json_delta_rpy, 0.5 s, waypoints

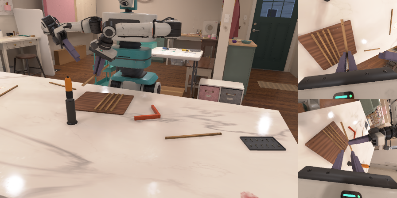R 423 -152 251, 16 74 -66, 64 43 64, 29. L 435 -29 182, -21 -40 -89, 3 -91 41, 9. Base. Camera 1453 561 495, -89 -26 -37, -30 95 4

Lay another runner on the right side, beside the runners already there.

{"right": {"position": {"x": 25.5, "y": -112.1, "z": -37.7}, "rotation": {"roll": -2.0, "pitch": 11.4, "yaw": -25.8}, "grip": 0.19}, "left": {"position": {"x": -26.0, "y": -15.1, "z": -116.7}, "rotation": {"roll": 23.5, "pitch": -11.5, "yaw": 7.1}, "grip": 0.00}}
